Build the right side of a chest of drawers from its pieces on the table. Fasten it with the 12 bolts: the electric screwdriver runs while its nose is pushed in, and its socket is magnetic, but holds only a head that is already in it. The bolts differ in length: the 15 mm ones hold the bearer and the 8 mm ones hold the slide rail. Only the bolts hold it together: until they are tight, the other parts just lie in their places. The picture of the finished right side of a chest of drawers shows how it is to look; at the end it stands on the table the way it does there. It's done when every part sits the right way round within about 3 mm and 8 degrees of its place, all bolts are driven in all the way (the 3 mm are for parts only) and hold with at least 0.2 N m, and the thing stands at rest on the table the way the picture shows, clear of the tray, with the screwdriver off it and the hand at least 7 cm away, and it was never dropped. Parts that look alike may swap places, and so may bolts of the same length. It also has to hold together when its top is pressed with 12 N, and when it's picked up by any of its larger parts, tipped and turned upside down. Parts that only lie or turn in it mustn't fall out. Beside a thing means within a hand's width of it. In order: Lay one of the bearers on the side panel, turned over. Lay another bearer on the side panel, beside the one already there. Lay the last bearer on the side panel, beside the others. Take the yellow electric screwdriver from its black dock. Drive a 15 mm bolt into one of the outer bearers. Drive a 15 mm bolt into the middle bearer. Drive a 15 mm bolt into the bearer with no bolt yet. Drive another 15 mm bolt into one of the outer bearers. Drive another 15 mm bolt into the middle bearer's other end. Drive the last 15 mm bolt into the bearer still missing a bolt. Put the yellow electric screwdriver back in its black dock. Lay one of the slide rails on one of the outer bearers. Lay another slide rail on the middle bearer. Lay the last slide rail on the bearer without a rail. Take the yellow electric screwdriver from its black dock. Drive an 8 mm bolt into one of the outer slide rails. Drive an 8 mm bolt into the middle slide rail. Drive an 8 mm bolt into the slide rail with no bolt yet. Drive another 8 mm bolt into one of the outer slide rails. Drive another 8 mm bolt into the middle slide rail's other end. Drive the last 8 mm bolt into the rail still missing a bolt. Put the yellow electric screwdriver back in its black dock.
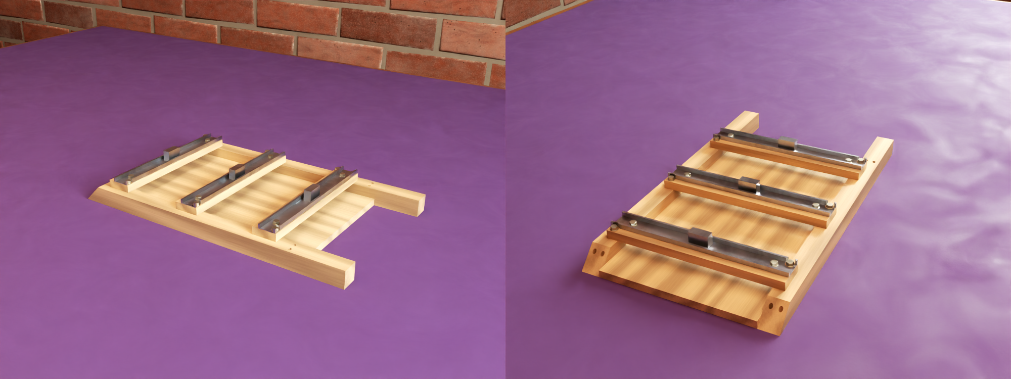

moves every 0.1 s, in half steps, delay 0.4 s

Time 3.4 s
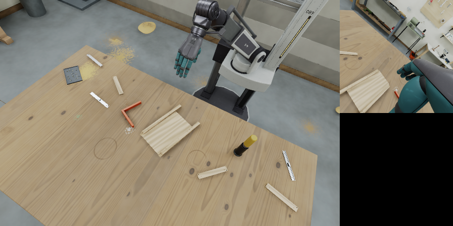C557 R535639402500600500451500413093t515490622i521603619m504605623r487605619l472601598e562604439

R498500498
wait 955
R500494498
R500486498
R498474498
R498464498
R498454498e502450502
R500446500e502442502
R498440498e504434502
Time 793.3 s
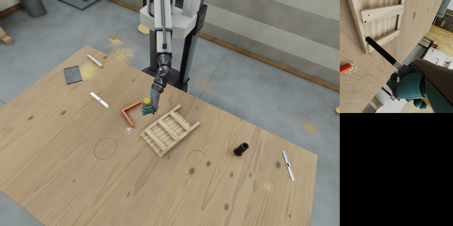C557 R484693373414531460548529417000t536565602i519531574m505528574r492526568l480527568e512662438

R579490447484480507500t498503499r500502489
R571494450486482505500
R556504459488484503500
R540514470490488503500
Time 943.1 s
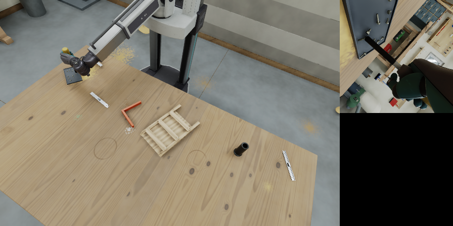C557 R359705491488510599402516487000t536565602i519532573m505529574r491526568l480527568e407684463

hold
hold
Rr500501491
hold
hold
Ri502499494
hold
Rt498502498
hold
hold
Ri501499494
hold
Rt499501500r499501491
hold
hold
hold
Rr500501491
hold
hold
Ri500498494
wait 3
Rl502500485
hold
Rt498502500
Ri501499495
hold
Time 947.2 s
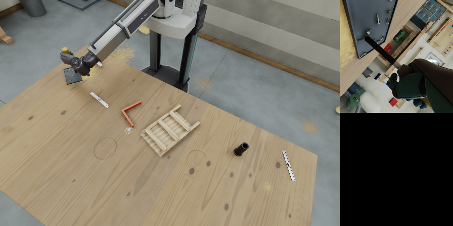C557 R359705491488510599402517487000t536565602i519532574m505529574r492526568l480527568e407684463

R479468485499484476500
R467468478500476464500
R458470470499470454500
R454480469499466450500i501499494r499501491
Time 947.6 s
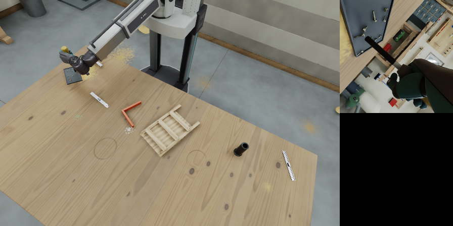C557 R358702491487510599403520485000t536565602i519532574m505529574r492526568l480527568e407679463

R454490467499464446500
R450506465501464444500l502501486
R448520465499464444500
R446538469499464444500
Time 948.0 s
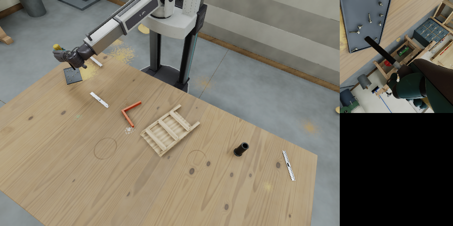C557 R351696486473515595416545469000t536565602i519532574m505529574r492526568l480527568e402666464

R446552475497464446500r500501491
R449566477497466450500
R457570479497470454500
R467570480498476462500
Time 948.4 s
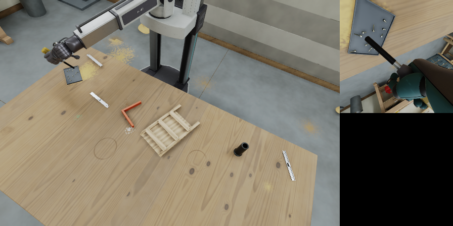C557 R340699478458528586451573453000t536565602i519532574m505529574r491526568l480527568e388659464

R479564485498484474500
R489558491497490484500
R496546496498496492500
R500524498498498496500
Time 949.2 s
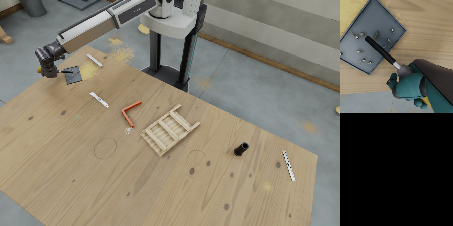C557 R327725471451548573502584446000t536565602i519532574m505529574r491526568l480527568e367671463

hold
Rr501501491
Rt498501500
Rt498500500
Ri501499494r500501491
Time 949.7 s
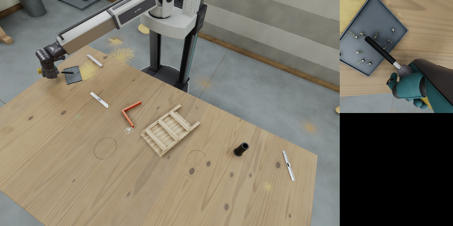C557 R328725471451549573502584446000t535565602i519531573m505529574r492526568l480527568e367671463

hold
hold
hold
Rl502500486
hold
Ri500499494
Rt497502499
hold
Rr499501491
Rt497502499
hold
hold
Rr500501491
Ri502499494
hold
Rl503501485
Rt497503499
hold
hold
hold
hold
Rr501501491
hold
hold
Rt498503499r500501491l502500485
hold
hold
hold
hold
hold
Rt497503498
hold
hold
hold
Ri502498494
hold
hold
Rt498501499
Rt499500500r499501491l503501485
hold
Rt499501500i502499494
Rr500501491
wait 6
Ri501500494
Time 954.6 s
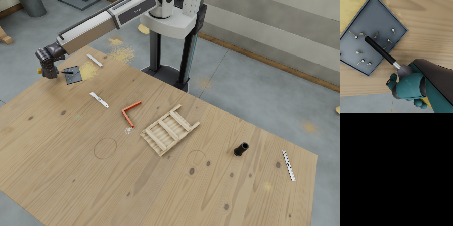C557 R328725471451549573502584446000t536564602i519532573m505529574r492526568l480527568e367671463

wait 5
Rl502501486
hold
hold
Rr501501491
hold
Ri500500494
Rr500501491
hold
hold
Ri501499494
Rt498502499
hold
hold
hold
Rt497502499
hold
Rl502500485
Ri502499494
Rt497503498
Rr499501491
Rl503501485
hold
hold
Rr500501491
hold
hold
Rt497503499
hold
hold
Rt498502500
hold
hold
hold
Rt497503498l502500485
Rr501501491
hold
hold
Rr500501491
Rt497503498
hold
hold
hold
Ri502498494l503501485
hold
hold
Rt498502499
Rt499500500
hold
Rt499500500
Rt499501500
Ri501499493r499501491
hold
R500500506500502498500
R501502510
R501504512500502498500r500501491l502500485
R503502510500502498500
R503502510500504498500i501500493
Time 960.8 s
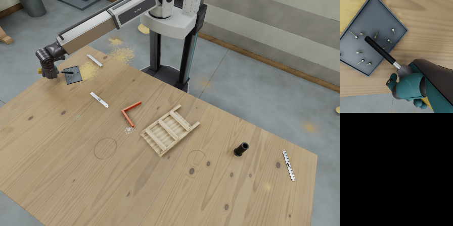C557 R328725471451549573503584446000t536564602i519531574m505529574r491526568l480527568e367671463

R501504510
R501504510500502498500
R501504510500502498500
R501504510498504498500
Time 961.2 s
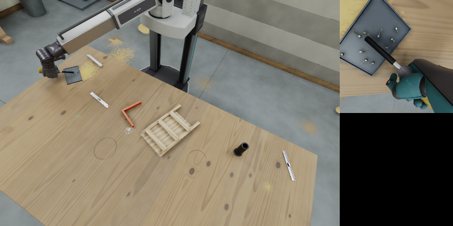C557 R328726474453549574503584446000t536564602i519531574m505529574r491526568l480527568e367672465

R500504508
R500504504l503501485
R502504500
R502504500i500500494
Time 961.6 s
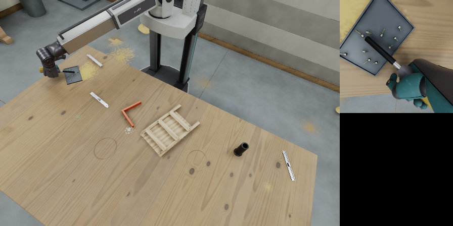C557 R328727476455549575502584446000t536564602i519531573m505529574r491526568l480527568e366673466

R500502500
R500502500r501501491
R500504498
R500504498t498502499
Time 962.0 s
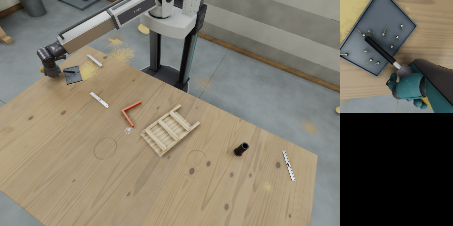C557 R328729477456549575502584446000t536564602i519531573m505529574r491526568l480527568e366674467

R500496500r500501491
Rt497502499i501499494
hold
Rt497502499
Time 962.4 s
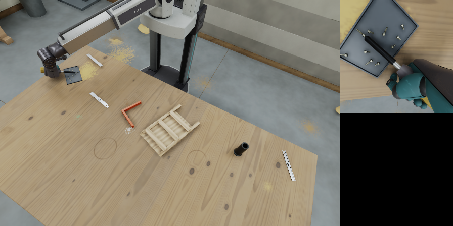C557 R328730477456550575502584446000t536564602i519532573m505529574r492526568l480528568e366675467

hold
Rt498503499
Ri502499494
hold
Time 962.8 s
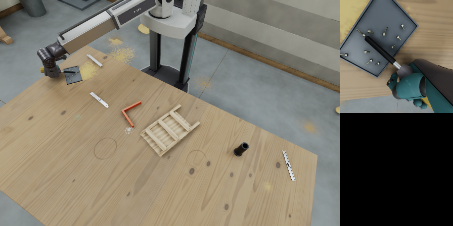C557 R328729477456550575502584446000t535565602i519532573m505529574r492526568l480527568e366674467

Rl502500485
Rt497503499
hold
Rr499501491
Rt497503498
hold
hold
hold
Rr500501491
Ri502499495
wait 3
Rt497503498
hold
hold
Ri501499494
Rl503501485
hold
hold
Rt497502499
hold
Rr501501491
hold
Rt497502500
Ri502498494r500501491
hold
Rt498503499
hold
hold
Rt498503498l502500486
R502500498500500500500
hold
R504500500t498503498r499501491
R506500500
R506500502
R506500502t498503498i501499494
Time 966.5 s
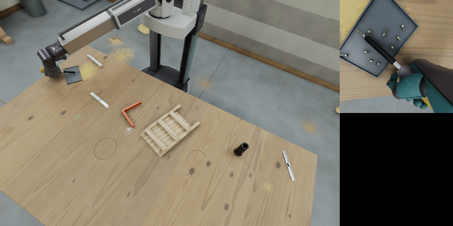C557 R328729477456549575502584446000t535565602i519531574m505529574r492526568l480527568e366674467

R506500502
R504498502r500501491
R504498502
Rt499503498
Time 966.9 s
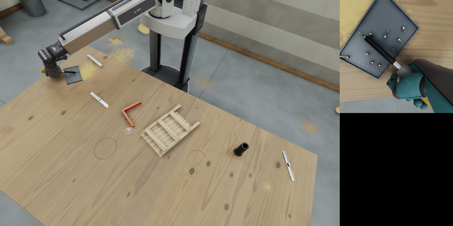C557 R330729477456549575502584446000t535565602i519531574m505529574r491526568l480527568e367674467

R502498500
R504498502
hold
R500498500t498503499
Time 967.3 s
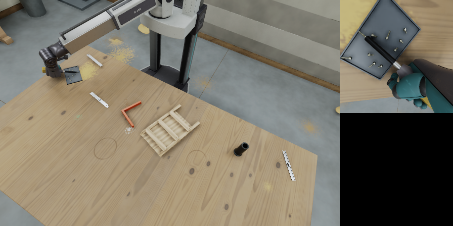C557 R331729477456549575502584446000t535565601i519531574m505529574r491526568l480527568e368674468

hold
hold
Rl503501485
hold
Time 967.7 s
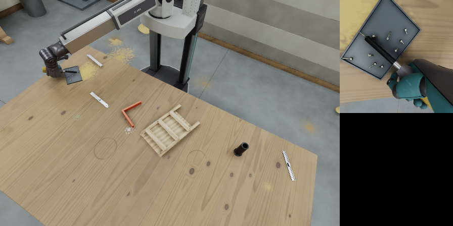C557 R331729478457549575502584446000t536566601i519531573m505529574r491526568l480527568e368674468

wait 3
Rr501501491
hold
hold
R502500500
R504500500
Ri501500494r500501491
R504498500
R502496500
R502496500t499502499l502500486
Rr499501491
R502496500
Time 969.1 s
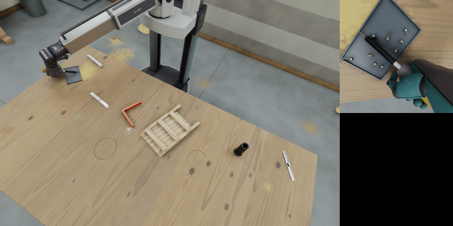C557 R331729478457550575502584446000t536566601i519532573m505529574r492526568l480528568e368674468

Ri501499495
R502496500
hold
R502496500
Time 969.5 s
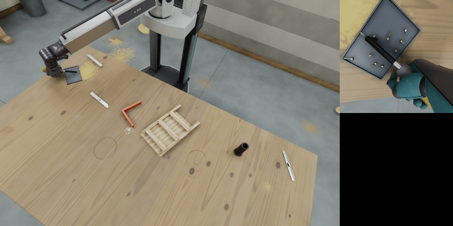C557 R331729478457550575502584446000t536566601i519532573m505529574r491526568l480527568e368674468

hold
hold
hold
Rr500501491l503501486
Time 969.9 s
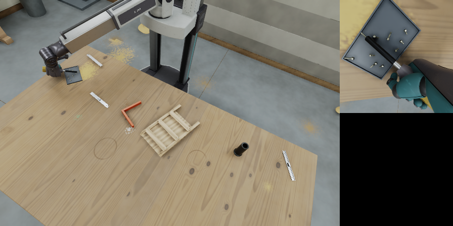C557 R331728478456549575502584446000t536566601i519532573m505529574r491526568l480527568e369673468

hold
Ri501498495
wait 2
R498488498
R494470498
R492452496t498501500
R492444496t497501500r501501492
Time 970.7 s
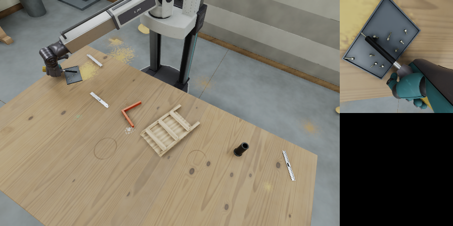C557 R331728478456549575502584446000t536565601i519531574m505529574r491526568l480527568e369673468

R494438496
R498440498i501499494
R498452498t497502499
R500476498l502500486
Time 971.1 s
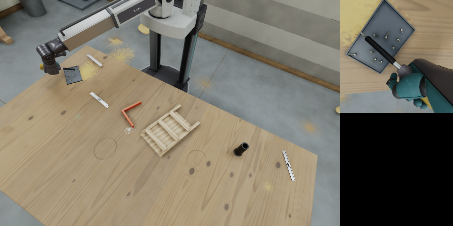C557 R330720477456549575502584446000t536565602i519531574m505529574r492526568l480528568e368666468

Rt497503499r500501491
hold
R500500500
Rr499501491
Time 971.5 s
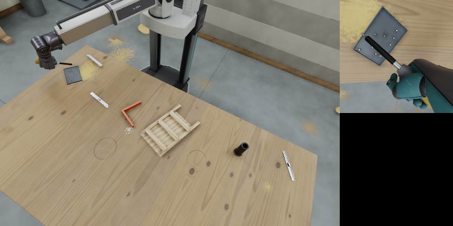C557 R329710477456549575502584446000t535565602i519531574m505529574r492526568l480527568e367658468

Rt498503498
hold
hold
hold
hold
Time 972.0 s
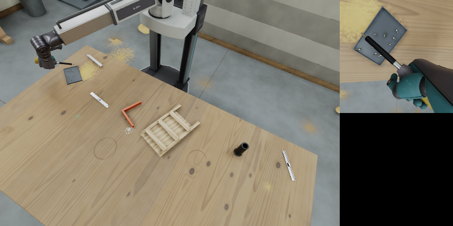C557 R329711477456549575502584446000t535565602i519531574m505529574r491526568l480527568e368658467

hold
hold
Rt499503498
hold
Rr500501492
hold
hold
hold
Rl503501485
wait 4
Ri501500494
hold
hold
Rl502501486
hold
Rr501501491
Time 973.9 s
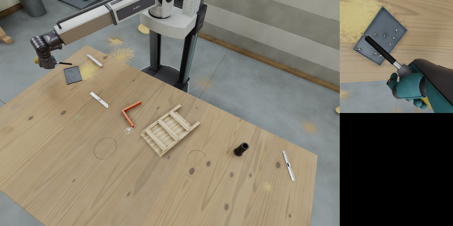C557 R329711477456549575502584446000t536566601i519532573m505529574r492526568l480528568e368658467

hold
Ri501499494
hold
Rr500501491
hold
Rt499502499
hold
Ri501498495r499500491
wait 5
Rt498502500
hold
hold
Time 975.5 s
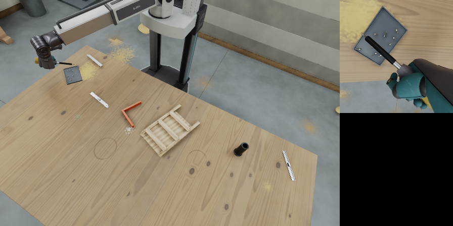C557 R329711477456549575502584446000t536565602i519531574m505529574r491526568l480528568e368658467

Rr500501492
Rl502500485
Rt498503498i501499494
hold
hold
hold
hold
Rl503501485
hold
hold
Rt498503498
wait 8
Rt498502499
Rl502500485
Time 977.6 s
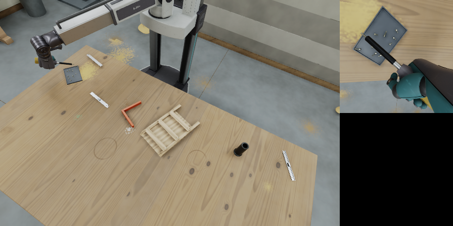C557 R329711477456549575502584446000t536565601i519531573m505529574r492526568l480527568e368658467

Rr501501492
hold
hold
hold
Rr500501492
hold
hold
hold
Rr499501492
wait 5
Rl503501485
Rt499502499
hold
hold
